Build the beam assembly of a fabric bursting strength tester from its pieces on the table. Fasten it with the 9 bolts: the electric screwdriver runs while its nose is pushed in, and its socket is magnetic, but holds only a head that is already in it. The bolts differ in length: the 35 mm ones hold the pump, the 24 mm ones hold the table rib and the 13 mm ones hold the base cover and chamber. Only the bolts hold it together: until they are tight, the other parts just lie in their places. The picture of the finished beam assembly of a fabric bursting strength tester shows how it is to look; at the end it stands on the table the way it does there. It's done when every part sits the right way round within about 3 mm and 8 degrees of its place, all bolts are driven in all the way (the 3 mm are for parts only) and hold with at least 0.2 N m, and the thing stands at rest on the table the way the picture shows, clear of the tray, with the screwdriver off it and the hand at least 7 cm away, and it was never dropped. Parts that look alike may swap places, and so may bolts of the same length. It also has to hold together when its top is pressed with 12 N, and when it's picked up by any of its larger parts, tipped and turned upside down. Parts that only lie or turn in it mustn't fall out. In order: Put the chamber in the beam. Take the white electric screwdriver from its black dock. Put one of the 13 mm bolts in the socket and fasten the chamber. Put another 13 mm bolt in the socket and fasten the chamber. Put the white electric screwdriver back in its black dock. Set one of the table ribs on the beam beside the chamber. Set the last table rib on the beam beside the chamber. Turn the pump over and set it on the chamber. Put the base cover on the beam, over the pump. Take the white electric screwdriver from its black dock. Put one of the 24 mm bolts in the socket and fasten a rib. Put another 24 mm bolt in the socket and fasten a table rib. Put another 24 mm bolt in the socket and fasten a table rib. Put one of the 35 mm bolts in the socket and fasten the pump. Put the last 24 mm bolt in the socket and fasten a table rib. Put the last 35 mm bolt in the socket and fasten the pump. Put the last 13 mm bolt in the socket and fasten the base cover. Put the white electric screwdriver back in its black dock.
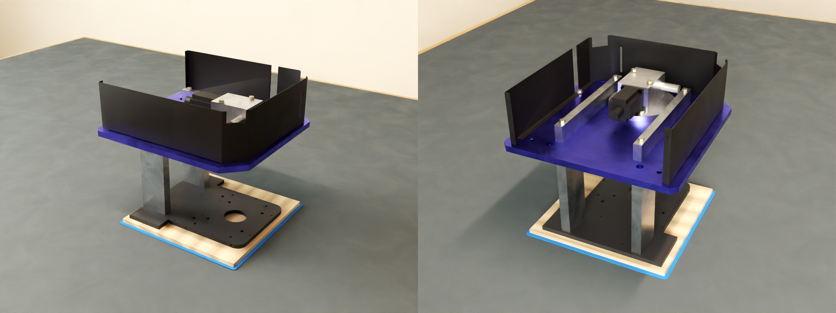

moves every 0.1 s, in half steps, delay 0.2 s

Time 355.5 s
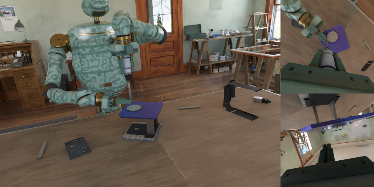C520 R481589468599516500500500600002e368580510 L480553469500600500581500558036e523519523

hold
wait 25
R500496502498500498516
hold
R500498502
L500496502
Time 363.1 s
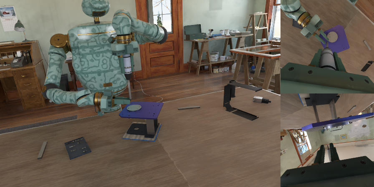C520 R477588468598518501499502600018e364579509 L482552470499600500581501558036e525518524

R416490512468490528500 L532518538
R406490514462484536500 L528530534
R402488516458480540500e418440482 L518532524
R400486518458478540500 L510528514
R396482519460474542500 L506520506
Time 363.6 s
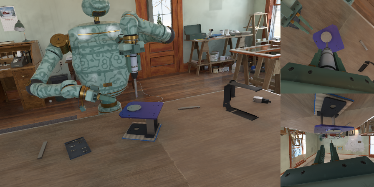C520 R456585471591541501487527596018e341566505 L489557478499600500581501558036e536523530

R396480521462470542500 L502510502
R396482521466468542500 L500504502
R398480520468466542500 L498500502
R398480520472462542500
R396480519474460544500 L500498502
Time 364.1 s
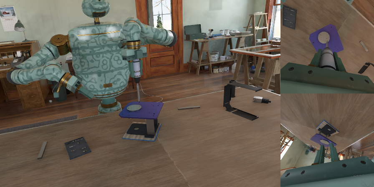C520 R428581475568573500450546573018e325548506 L490561479499600500581500558036e537526531

R396478521476458544500
R394476523480456544500
R396476523484454542500
R396478521488454544500
R402478516492456542500
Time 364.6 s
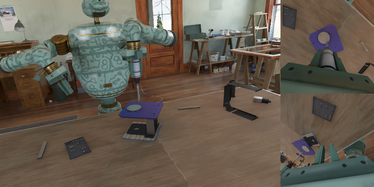C520 R400575480535594500413532537018e315534511 L490561479499600500581500558036e537526531

R414478514494460536500
R434484512496470528500
R454488510498480520500
R474494506500488512500
R490498502
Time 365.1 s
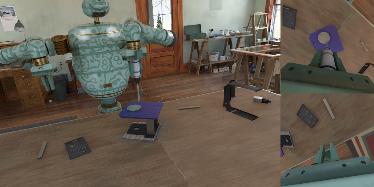C520 R377570484504600500400504503018e311527515 L490561479499600500581500558036e537526531

hold
hold
hold
hold
hold
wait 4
